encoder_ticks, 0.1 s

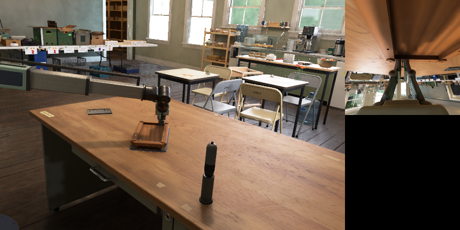R joints 35 84 224 225 38 -81 -89, 886 -409 58, 41 46 -79, -76 65 -1, 6. Torso joints 610. Base. Camera -148 -1502 578, 68 66 -31, 71 -70 6
2442,2998,224,225,2481,1129,1032,6,610,0,0,2048

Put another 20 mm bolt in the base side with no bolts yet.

2442,2997,225,225,2482,1130,1032,21,610,0,0,2048
